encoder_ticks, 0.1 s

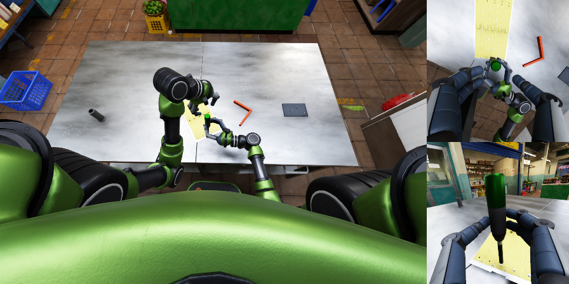R joints -11 -14 98 91 -80 -7, 449 49 899, 64 77 2, 77 -64 2, 23, tips 0 -20 144, 12 20 146, -12 20 146. L joints -17 10 141 27 -106 153, 446 59 1048, 19 -6 -98, 50 -86 15, 50, tips 0 34 145, 12 -33 146, -12 -32 147. Torso joints 597. Base. Camera 88 3 1577, 36 2 -93, 6 -100 0
1927,1892,3167,3085,1137,1969,23,0,-20,144,12,20,146,-12,20,146,1853,2161,3654,2351,841,3791,50,0,34,145,12,-33,146,-12,-32,147,597,0,0,2048

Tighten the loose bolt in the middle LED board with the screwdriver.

1927,1892,3166,3085,1137,1967,8,0,-3,138,12,7,141,-12,4,140,1853,2161,3654,2351,842,3791,50,0,35,145,12,-33,146,-12,-33,147,597,0,0,2048
